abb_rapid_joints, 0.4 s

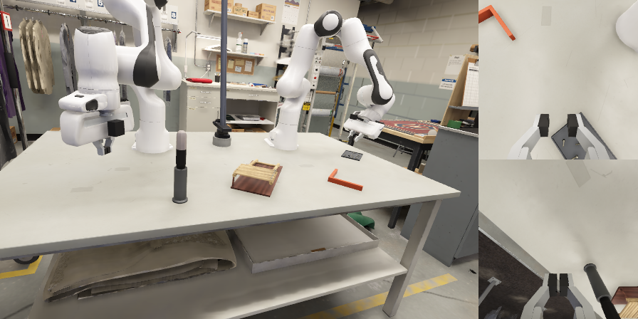R joints -30 12 14 129 -4 39 -66, 577 -506 171, 0 1 -100, -80 60 1, 3. L joints -30 7 -24 145 27 63 16, 306 603 124, 2 -61 -80, -100 -2 0, 22. Camera 1292 -425 406, -87 36 -33, 35 93 10
T_ROB_R: MoveAbsJ [-29.7,12.4,13.8,129.1,-4.3,39.1,-66.1], vmax, fine, tool0;
T_ROB_R: g_MoveTo 2.7;
T_ROB_L: MoveAbsJ [-30.0,7.2,-24.1,145.2,27.5,62.6,16.3], vmax, fine, tool0;
T_ROB_L: g_MoveTo 22.0;

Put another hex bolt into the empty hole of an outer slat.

T_ROB_R: MoveAbsJ [-29.6,12.4,13.8,129.1,-4.7,39.2,-65.8], vmax, fine, tool0;
T_ROB_R: g_MoveTo 6.4;
T_ROB_L: MoveAbsJ [-37.5,9.6,-30.0,144.9,45.6,61.3,23.6], vmax, fine, tool0;
